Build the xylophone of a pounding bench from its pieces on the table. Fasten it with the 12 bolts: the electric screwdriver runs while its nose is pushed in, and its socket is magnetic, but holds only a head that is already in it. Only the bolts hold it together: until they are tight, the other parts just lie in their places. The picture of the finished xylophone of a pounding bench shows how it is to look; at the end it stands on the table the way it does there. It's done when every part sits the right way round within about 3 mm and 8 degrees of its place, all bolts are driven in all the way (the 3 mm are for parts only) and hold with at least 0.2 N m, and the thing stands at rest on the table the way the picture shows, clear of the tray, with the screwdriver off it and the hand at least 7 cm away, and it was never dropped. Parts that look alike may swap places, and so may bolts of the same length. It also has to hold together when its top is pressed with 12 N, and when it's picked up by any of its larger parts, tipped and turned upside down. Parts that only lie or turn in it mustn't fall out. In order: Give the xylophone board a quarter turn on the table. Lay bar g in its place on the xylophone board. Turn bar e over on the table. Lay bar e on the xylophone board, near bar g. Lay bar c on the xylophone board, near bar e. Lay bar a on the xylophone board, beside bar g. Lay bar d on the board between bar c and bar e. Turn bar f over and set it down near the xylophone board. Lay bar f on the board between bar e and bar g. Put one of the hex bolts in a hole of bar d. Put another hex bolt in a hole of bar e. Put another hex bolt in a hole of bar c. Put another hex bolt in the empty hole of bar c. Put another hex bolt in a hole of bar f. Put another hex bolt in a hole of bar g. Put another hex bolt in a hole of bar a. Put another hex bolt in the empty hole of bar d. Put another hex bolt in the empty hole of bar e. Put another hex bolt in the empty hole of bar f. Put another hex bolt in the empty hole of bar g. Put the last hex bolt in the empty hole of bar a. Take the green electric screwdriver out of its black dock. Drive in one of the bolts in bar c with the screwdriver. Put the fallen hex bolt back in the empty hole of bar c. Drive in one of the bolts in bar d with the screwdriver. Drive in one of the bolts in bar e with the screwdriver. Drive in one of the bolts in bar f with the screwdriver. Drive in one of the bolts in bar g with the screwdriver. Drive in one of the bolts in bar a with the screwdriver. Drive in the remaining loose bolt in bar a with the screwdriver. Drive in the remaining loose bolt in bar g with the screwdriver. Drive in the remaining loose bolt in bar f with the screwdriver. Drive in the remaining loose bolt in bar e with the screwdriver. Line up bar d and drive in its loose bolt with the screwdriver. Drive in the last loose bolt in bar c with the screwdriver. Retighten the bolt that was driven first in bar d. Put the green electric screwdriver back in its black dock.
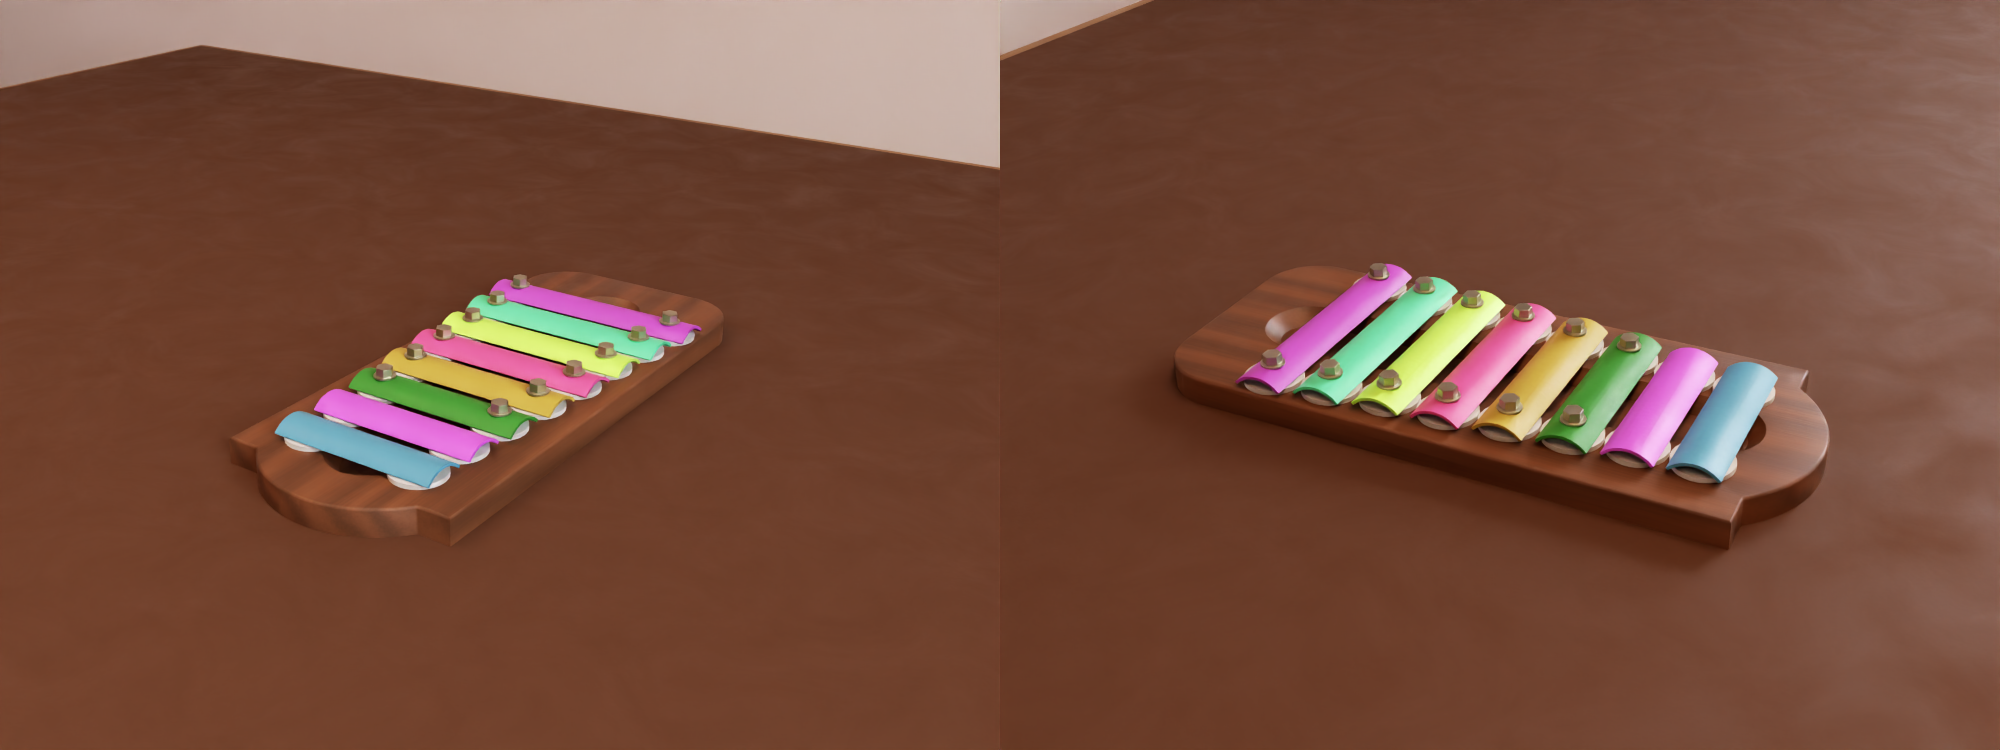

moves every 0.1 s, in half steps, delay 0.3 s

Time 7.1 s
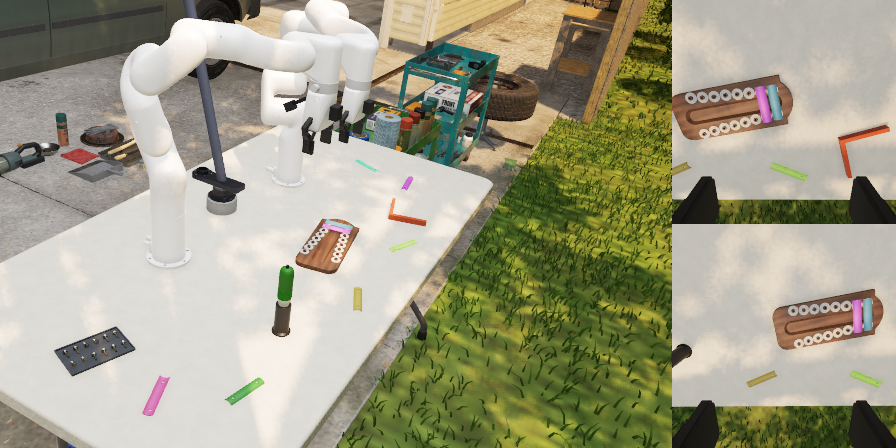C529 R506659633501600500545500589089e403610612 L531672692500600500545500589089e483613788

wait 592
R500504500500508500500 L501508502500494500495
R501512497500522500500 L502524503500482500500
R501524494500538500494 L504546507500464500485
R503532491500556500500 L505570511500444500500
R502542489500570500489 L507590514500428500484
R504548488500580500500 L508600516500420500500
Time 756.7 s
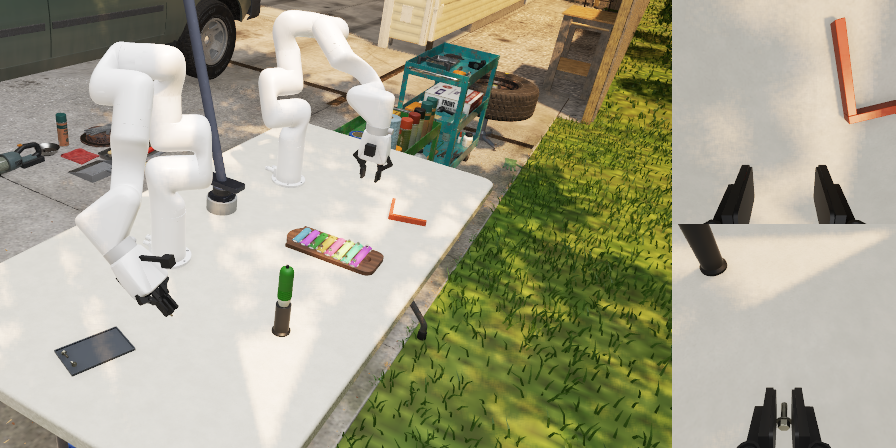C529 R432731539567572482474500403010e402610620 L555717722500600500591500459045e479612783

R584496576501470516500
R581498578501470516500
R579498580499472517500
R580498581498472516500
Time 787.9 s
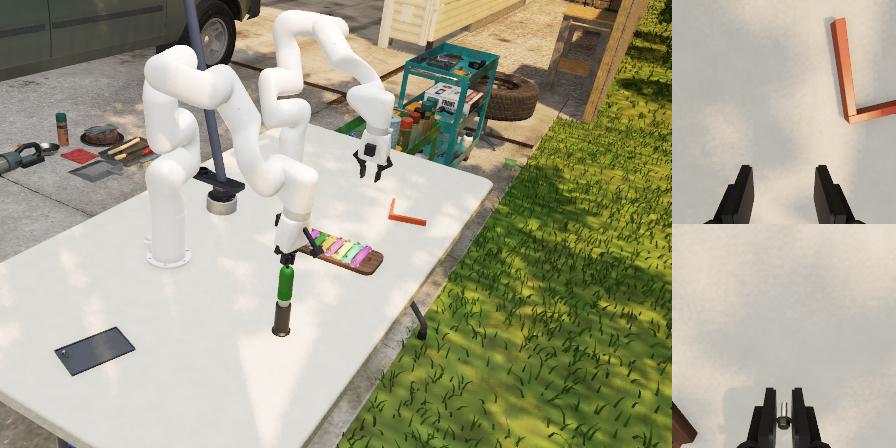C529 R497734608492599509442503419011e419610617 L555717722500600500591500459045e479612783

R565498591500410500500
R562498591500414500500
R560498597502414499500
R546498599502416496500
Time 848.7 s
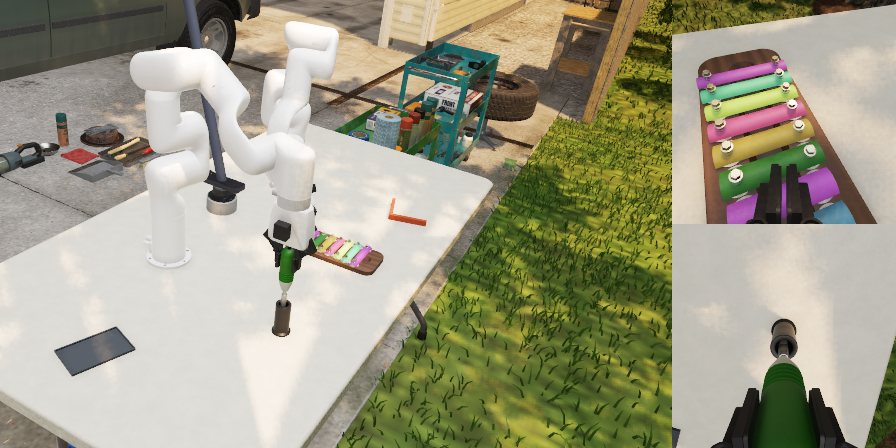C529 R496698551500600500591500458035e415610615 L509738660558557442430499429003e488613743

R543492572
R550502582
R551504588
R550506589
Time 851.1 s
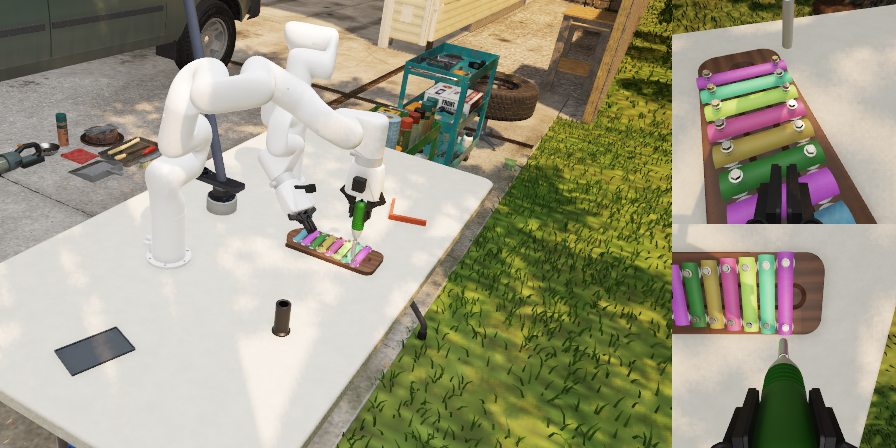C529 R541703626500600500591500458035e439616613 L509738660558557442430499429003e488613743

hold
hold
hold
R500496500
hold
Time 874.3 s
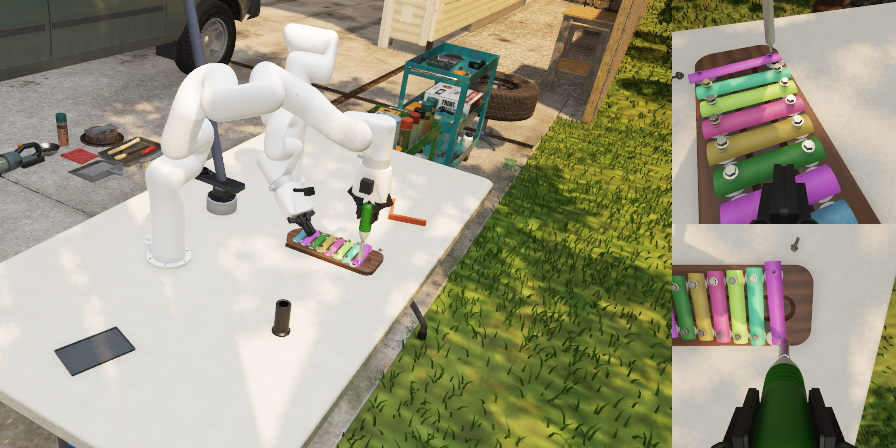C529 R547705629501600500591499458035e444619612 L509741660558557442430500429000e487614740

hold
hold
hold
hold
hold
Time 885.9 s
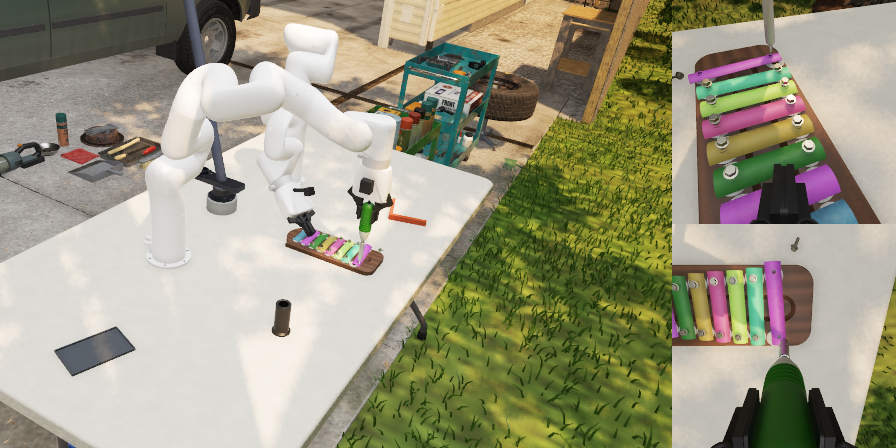C529 R547705629501600500591499458035e444619612 L509741660558557442430500429000e487614740

hold
hold
hold
hold
hold
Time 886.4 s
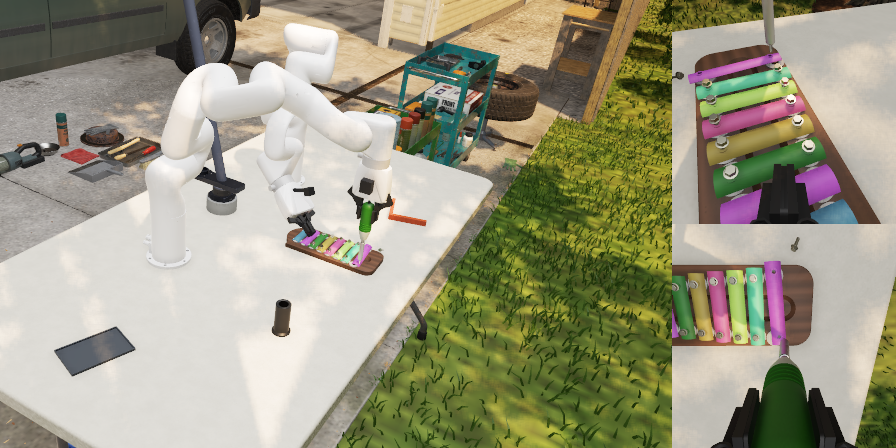C529 R547705629501600500591499458035e444619612 L509741660558557442430500429000e487614740

hold
hold
hold
hold
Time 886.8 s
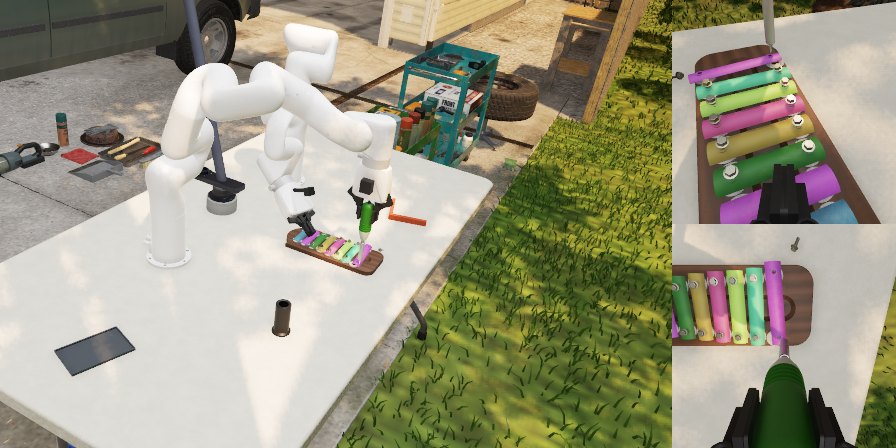C529 R547705629501600500591499458035e444619612 L509741660558557442430500429000e487614740

hold
hold
hold
hold
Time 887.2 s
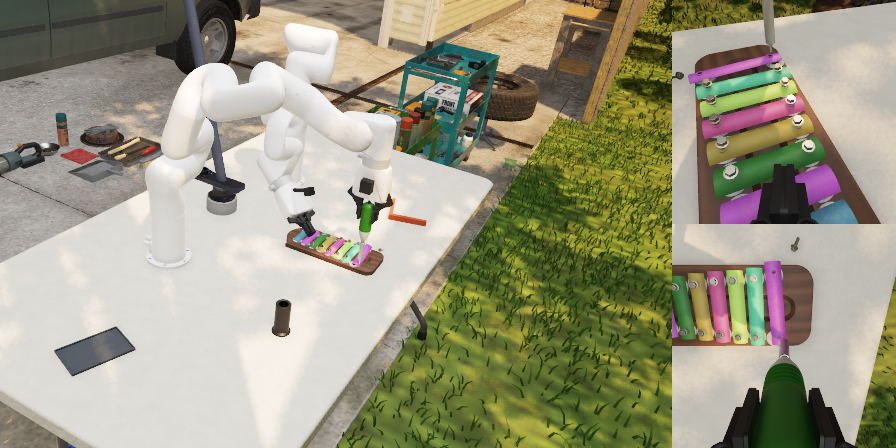C529 R547705629501600500591499458035e444619612 L509741660558557442430500429000e487614740

hold
hold
hold
hold
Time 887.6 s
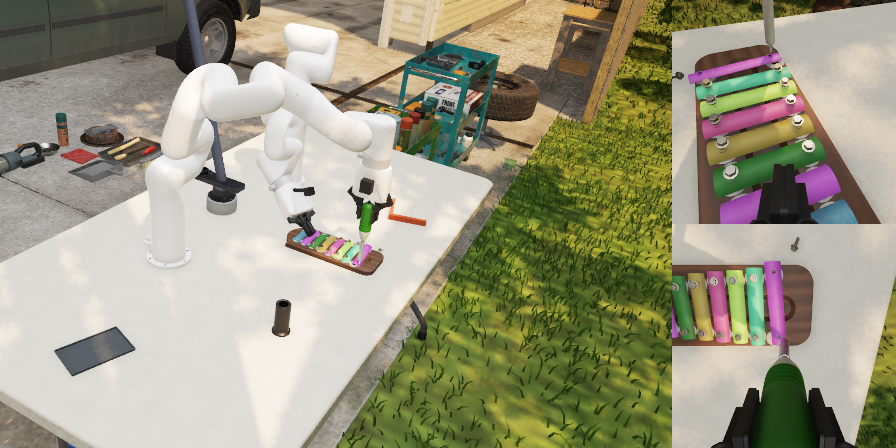C529 R547705629501600500591499458035e444619612 L509741660558557442430500429000e487614740

hold
hold
hold
hold
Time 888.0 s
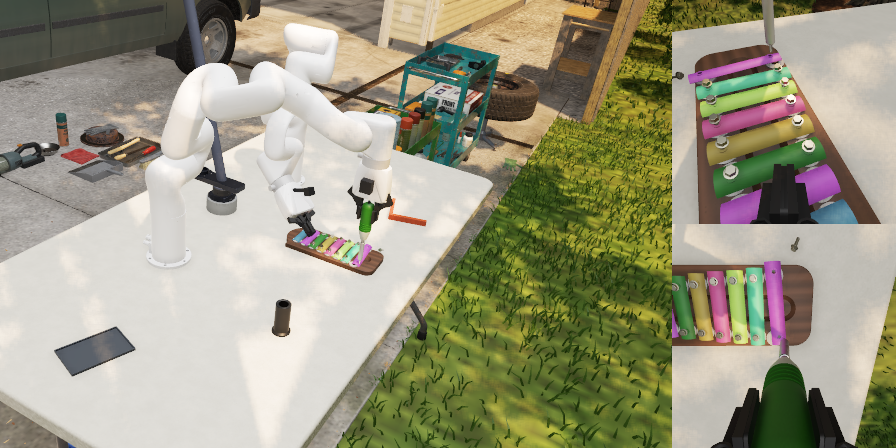C529 R547705629501600500591499458035e444619612 L509741660558557442430500429000e487614740

hold
hold
hold
hold
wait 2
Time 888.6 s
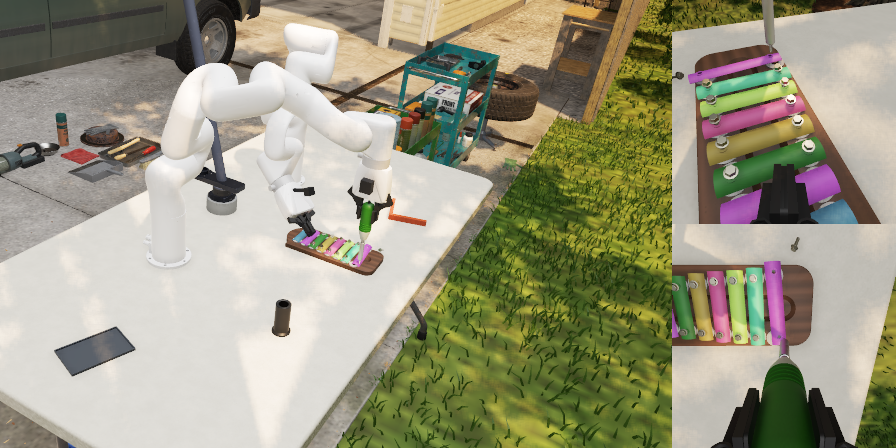C529 R547705629501600500591499458035e444619612 L509741660558557442430500429000e487614740

hold
hold
hold
hold
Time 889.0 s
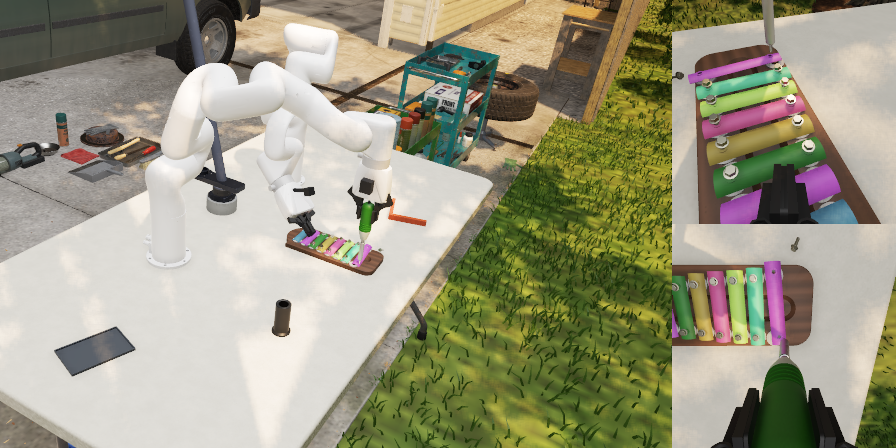C529 R547705629501600500591499458035e444619612 L509741660558557442430500429000e487614740

hold
hold
hold
hold
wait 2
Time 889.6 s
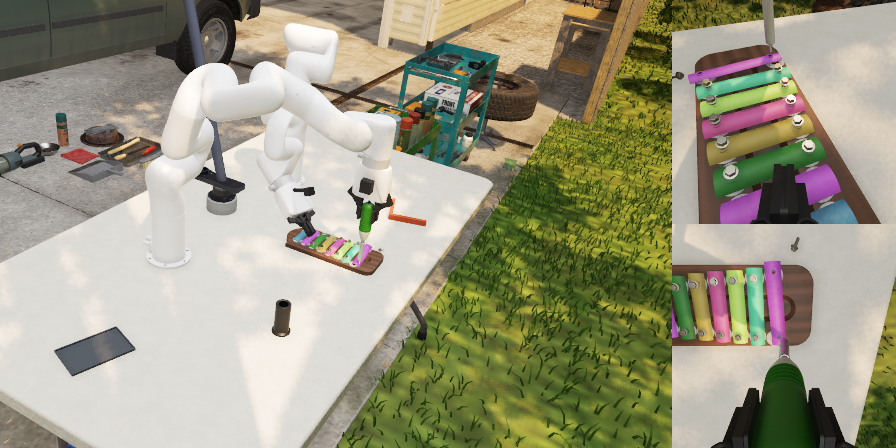C529 R547705629501600500591499458035e444619612 L509741660558557442430500429000e487614740

hold
hold
hold
hold
hold
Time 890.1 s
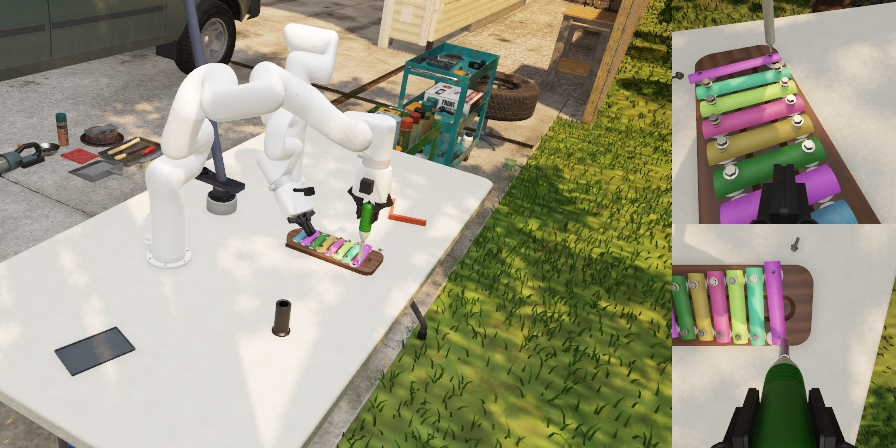C529 R547705629501600500591499458035e444619612 L509741660558557442430500429000e487614740

hold
hold
hold
hold
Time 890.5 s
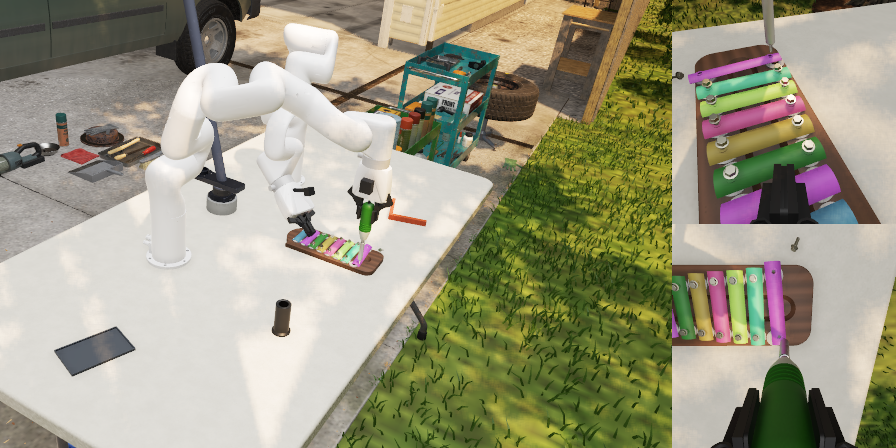C529 R547705629501600500591499458035e444619612 L509741660558557442430500429000e487614740

hold
hold
hold
hold
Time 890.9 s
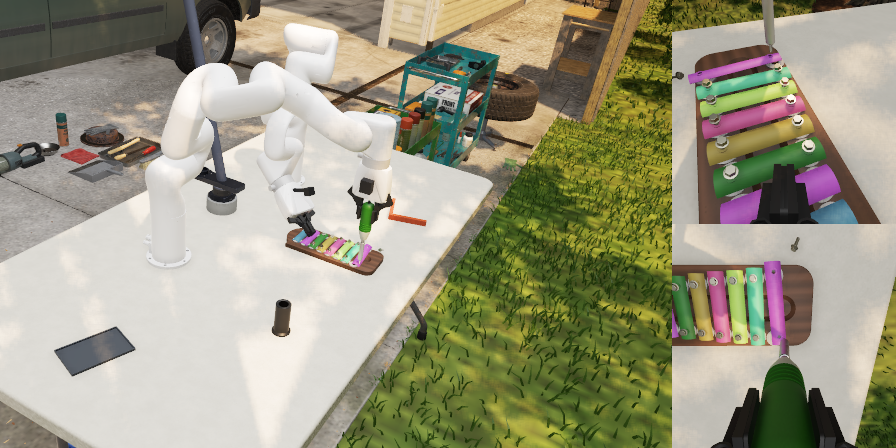C529 R547705629501600500591499458035e444619612 L509741660558557442430500429000e487614740

hold
hold
hold
hold
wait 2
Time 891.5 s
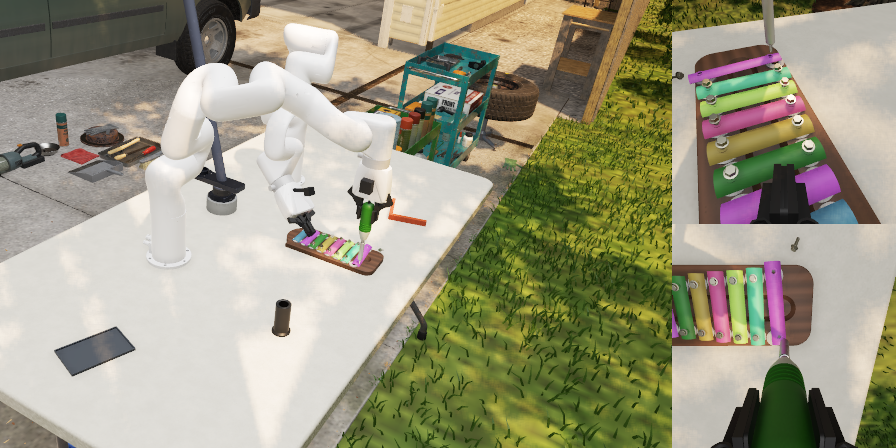C529 R547705629501600500591499458035e444619612 L509741660558557442430500429000e487614740

hold
hold
hold
hold
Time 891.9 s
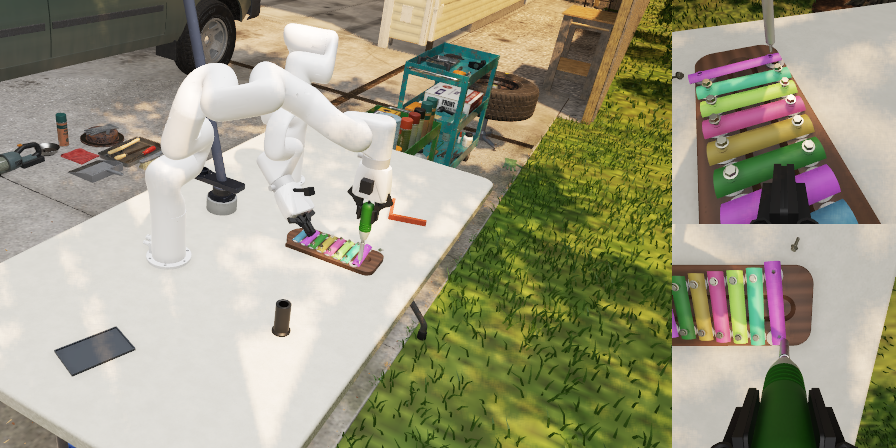C529 R547705629501600500591499458035e444619612 L509741660558557442430500429000e487614740

hold
hold
hold
hold
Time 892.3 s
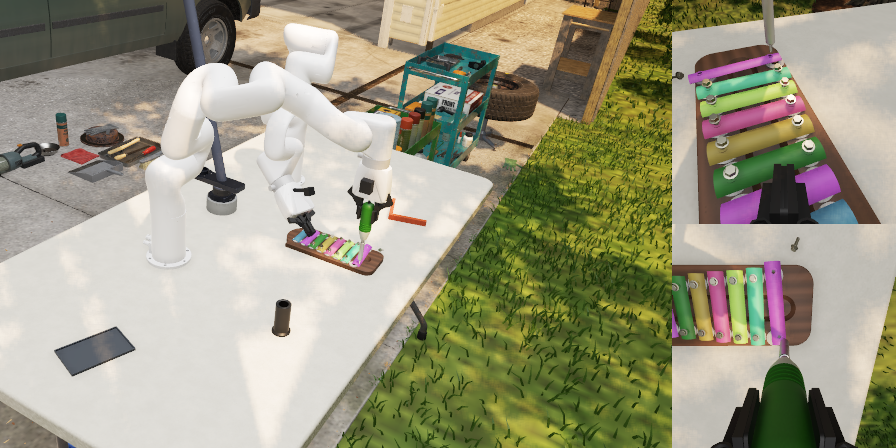C529 R547705629501600500591499458035e444619612 L509741660558557442430500429000e487614740

hold
hold
hold
hold
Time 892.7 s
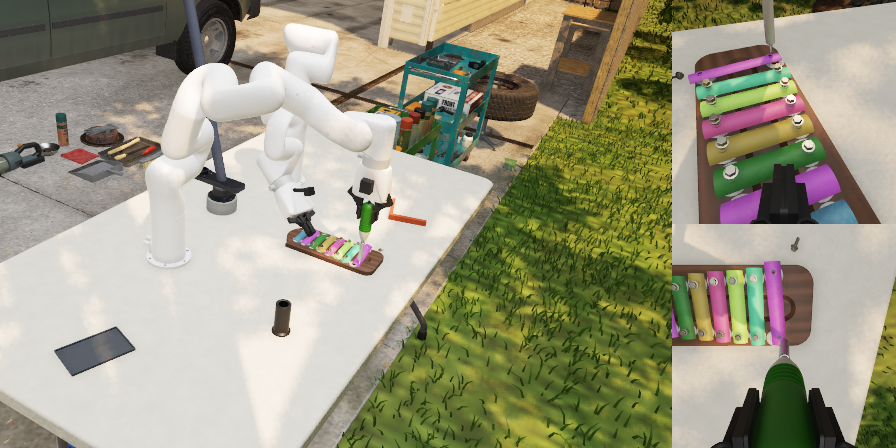C529 R547705629501600500591499458035e444619612 L509741660558557442430500429000e487614740

hold
hold
hold
hold
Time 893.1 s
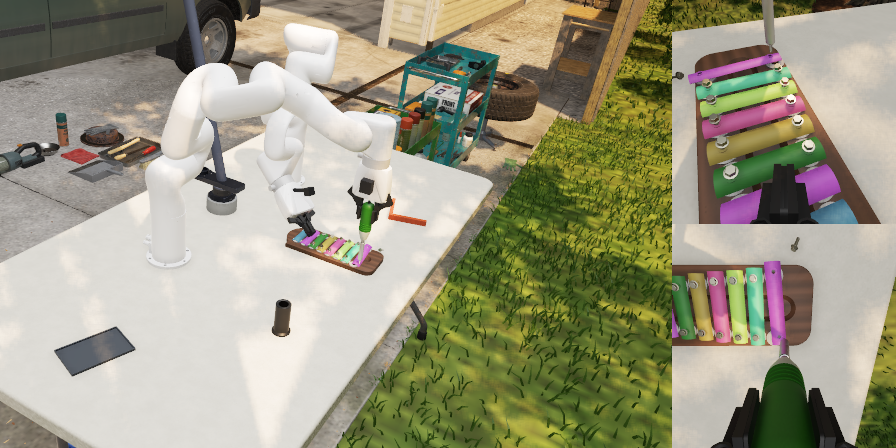C529 R547705629501600500591499458035e444619612 L509741660558557442430500429000e487614740

hold
hold
hold
hold
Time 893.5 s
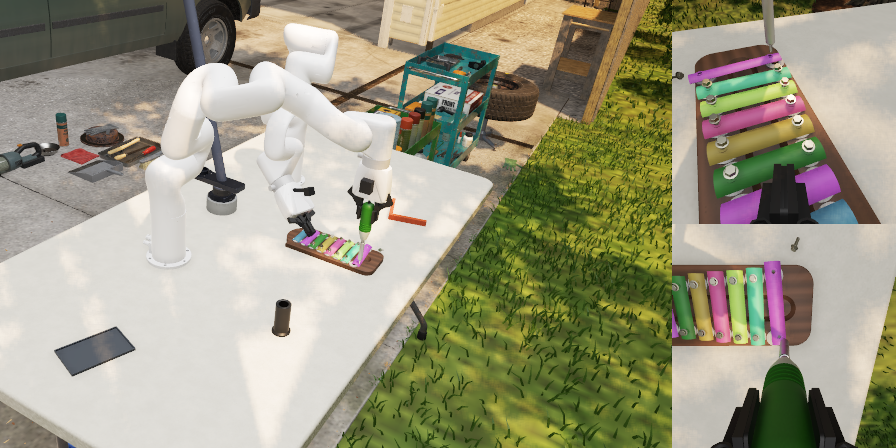C529 R547705629501600500591499458035e444619612 L509741660558557442430500429000e487614740

hold
hold
hold
hold
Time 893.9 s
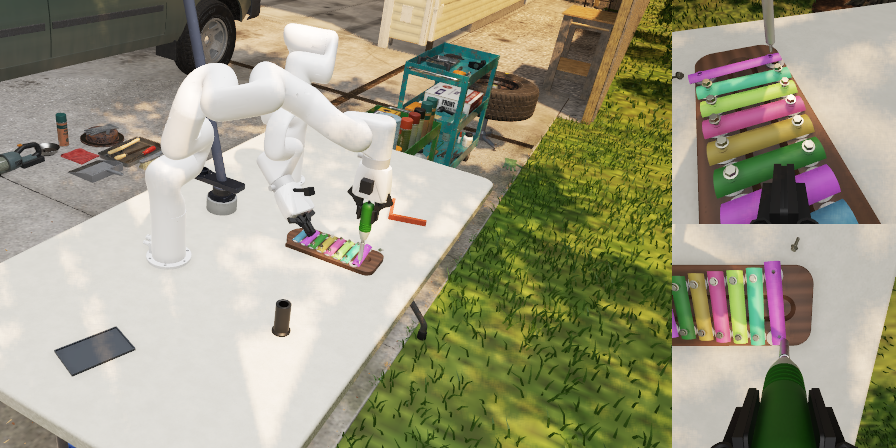C529 R547705629501600500591499458035e444619612 L509741660558557442430500429000e487614740

hold
hold
hold
hold
hold
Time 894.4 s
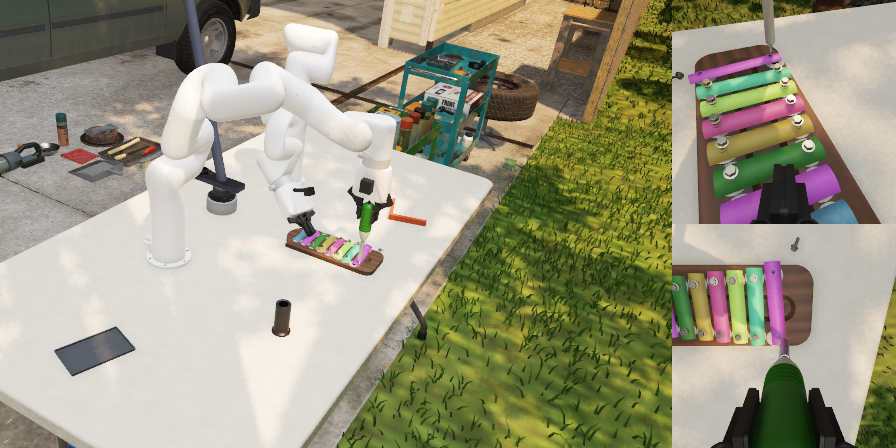C529 R547705629501600500591499458035e444619612 L509741660558557442430500429000e487614740

hold
hold
hold
hold
hold
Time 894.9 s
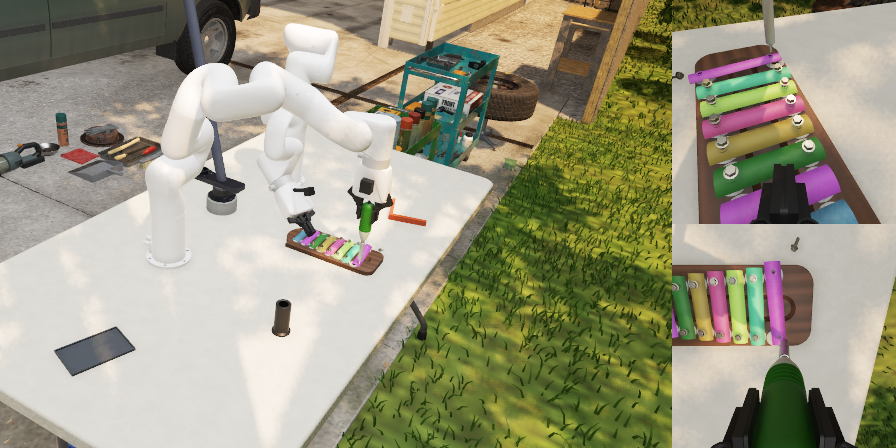C529 R547705629501600500591499458035e444619612 L509741660558557442430500429000e487614740

hold
hold
hold
hold
hold
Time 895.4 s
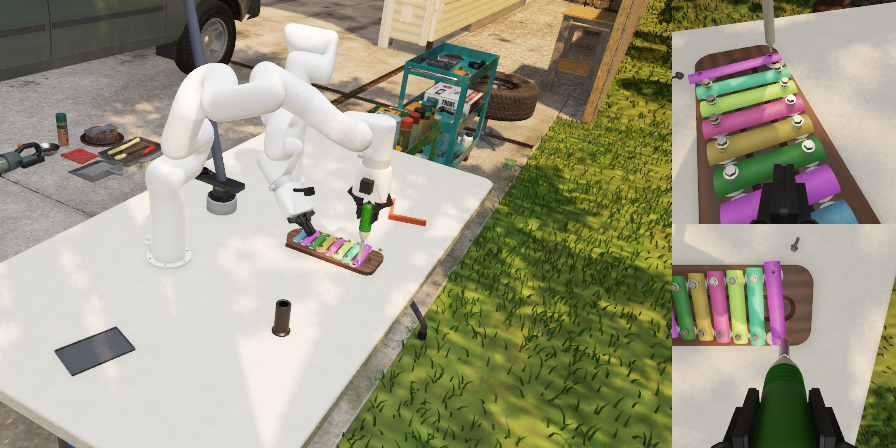C529 R547705629501600500591499458035e444619612 L509741660558557442430500429000e487614740

hold
hold
hold
hold
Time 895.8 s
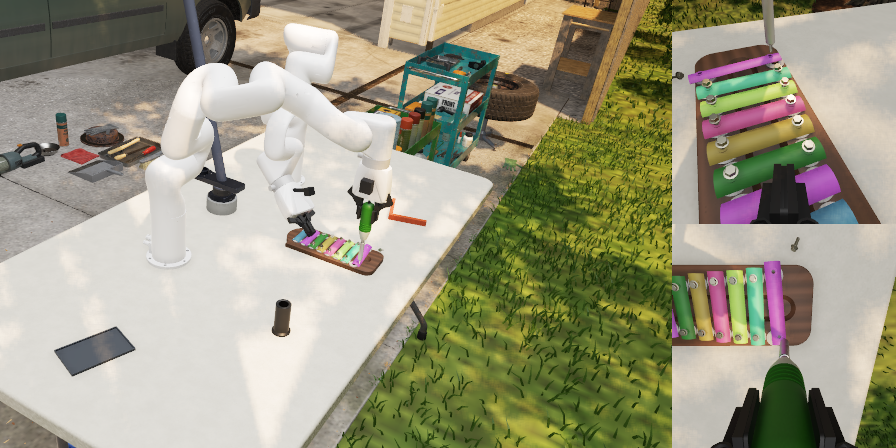C529 R547705629501600500591499458035e444619612 L509741660558557442430500429000e487614740

hold
hold
hold
hold
hold
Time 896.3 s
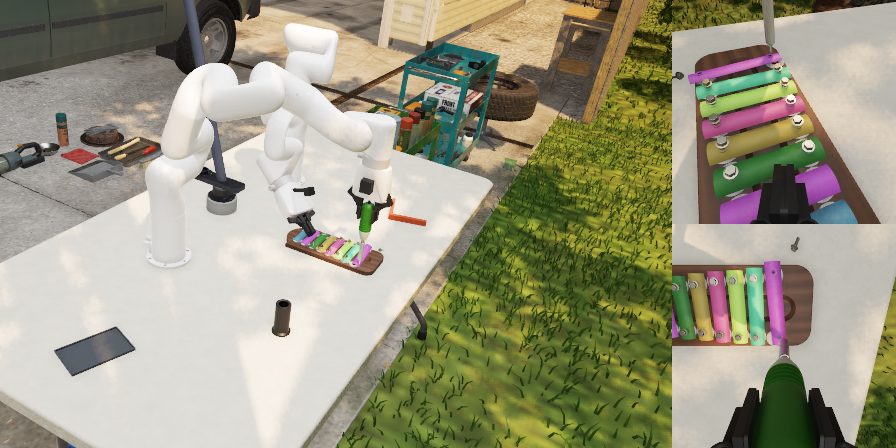C529 R547705629501600500591499458035e444619612 L509741660558557442430500429000e487614740

hold
hold
hold
hold
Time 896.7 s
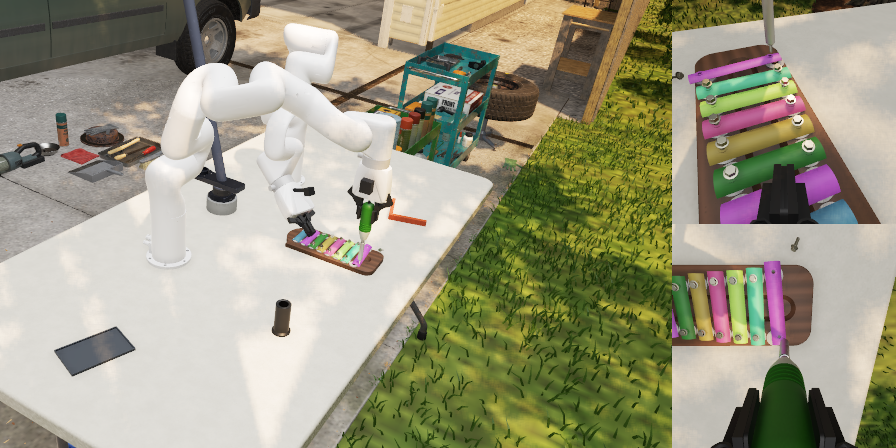C529 R547705629501600500591499458035e444619612 L509741660558557442430500429000e487614740

hold
hold
hold
hold
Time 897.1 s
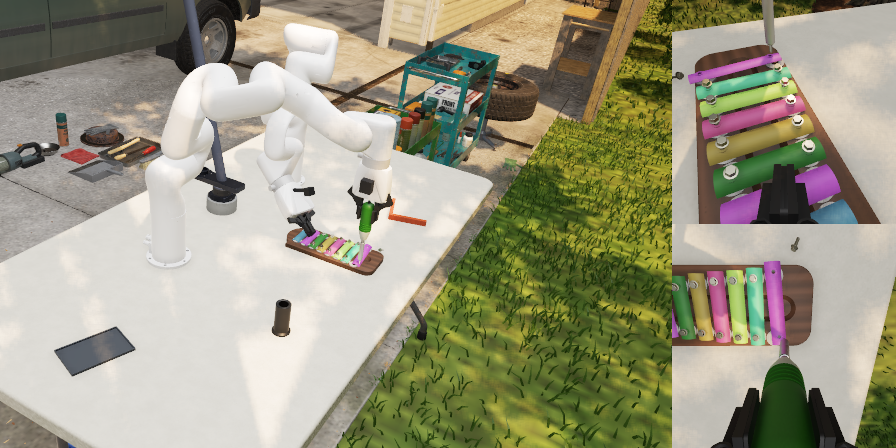C529 R547705629501600500591499458035e444619612 L509741660558557442430500429000e487614740

hold
hold
hold
hold
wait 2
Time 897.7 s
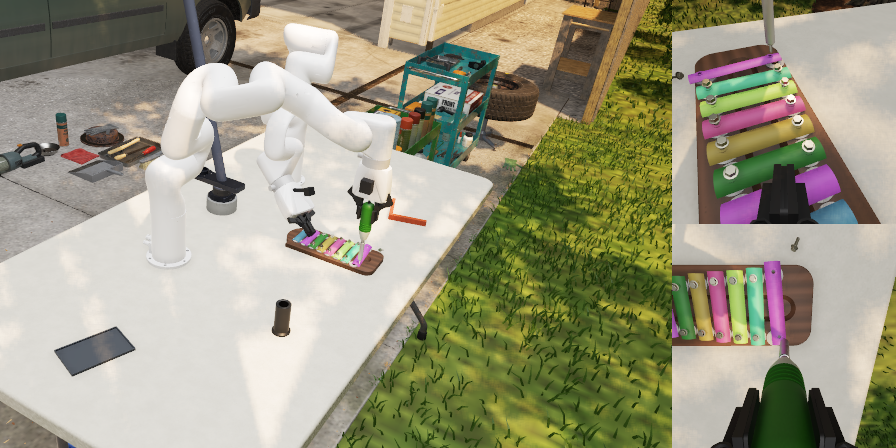C529 R547705629501600500591499458035e444619612 L509741660558557442430500429000e487614740

hold
hold
hold
hold
hold
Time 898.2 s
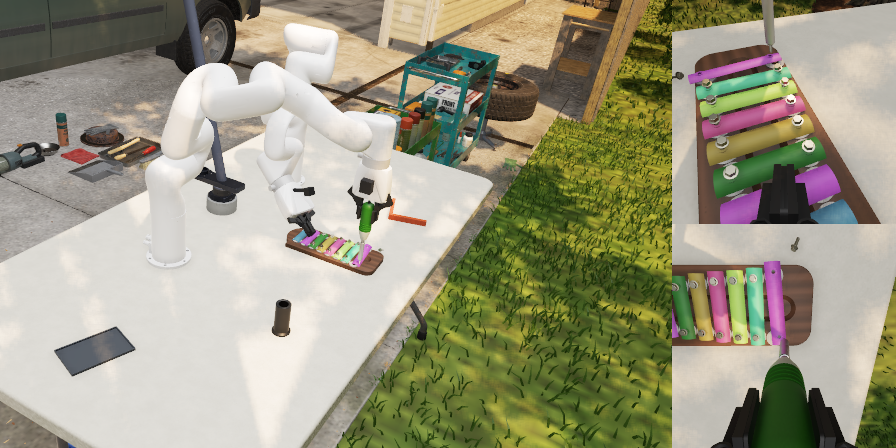C529 R547705629501600500591499458035e444619612 L509741660558557442430500429000e487614740

hold
hold
hold
hold
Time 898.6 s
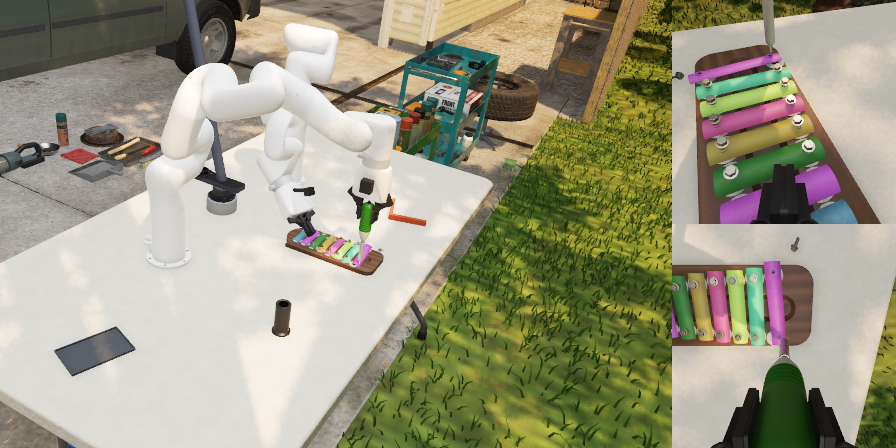C529 R547705629501600500591499458035e444619612 L509741660558557442430500429000e487614740

hold
hold
hold
hold
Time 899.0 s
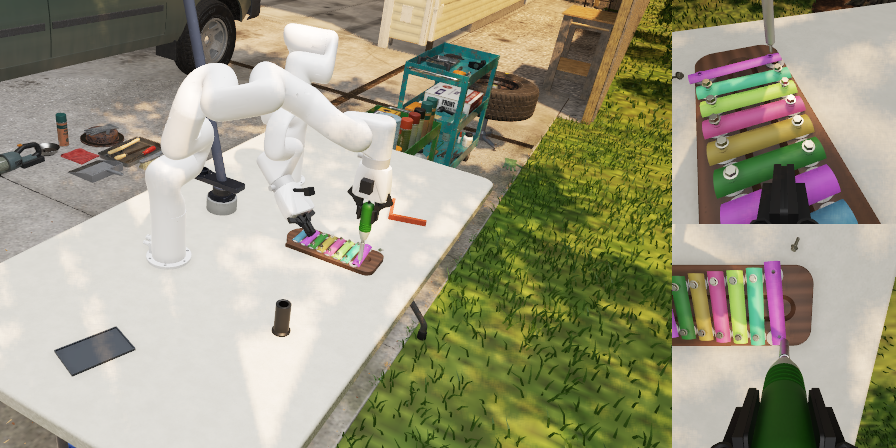C529 R547705629501600500591499458035e444619612 L509741660558557442430500429000e487614740

hold
hold
hold
hold
R501496502501500502500
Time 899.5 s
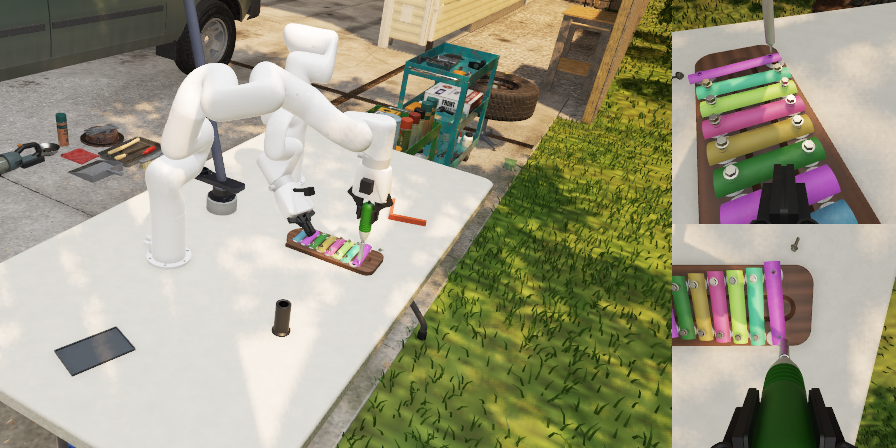C529 R547705629501600500591499458035e444619612 L509741660558557442430500429000e487614740

R503496501502500503500
R504496502503500505500
R504498502506500508500
R504498502504500507500
hold
